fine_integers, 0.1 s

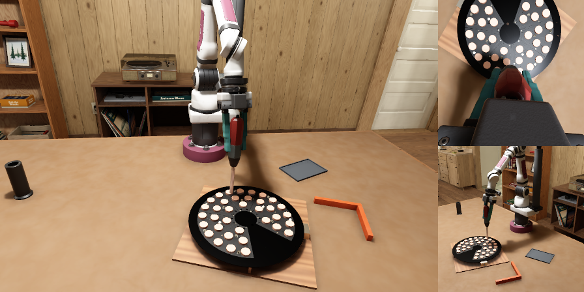R 329 39 195, 27 3 -96, 15 -99 1, 32. Camera 951 -117 520, -88 16 -46, 16 99 4
32894,3949,19479,-30906,-2400,-4226,3195

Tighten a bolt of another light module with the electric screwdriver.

31101,5057,19381,-30869,-2315,-4082,1981
